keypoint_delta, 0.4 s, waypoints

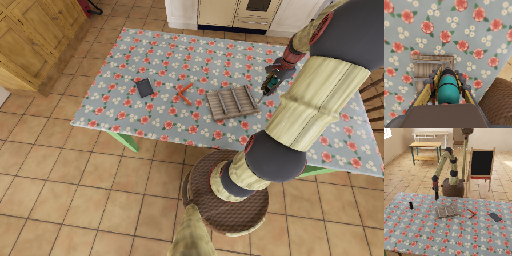R 414 659 520, 0 100 0, 29 0 -96, 34. Base. Camera 1623, 0 91 40, 100 0 0

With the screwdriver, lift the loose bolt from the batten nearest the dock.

R476508616512500466485500530 B500500500
